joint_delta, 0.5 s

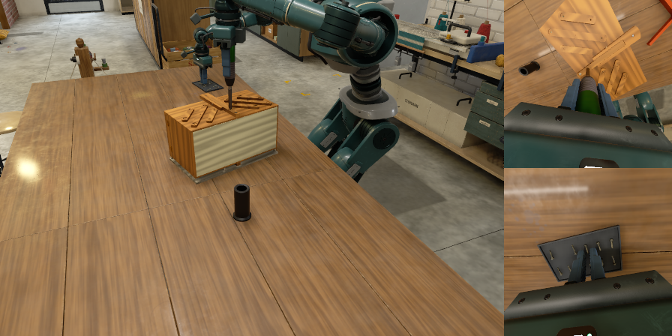R joints 77 50 -93 58 -91 75 -18, 547 -433 785, 0 0 -100, 44 -90 0, 10. L joints 115 54 -98 97 -74 101 23, 459 285 1057, 1 1 -100, -34 -94 -1, 31. Torso joints 348. Base. Camera 506 1301 1373, -9 -84 -53, -99 11 0

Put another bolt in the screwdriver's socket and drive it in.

R502500500501500502500500 L445504567501476525507470 T498
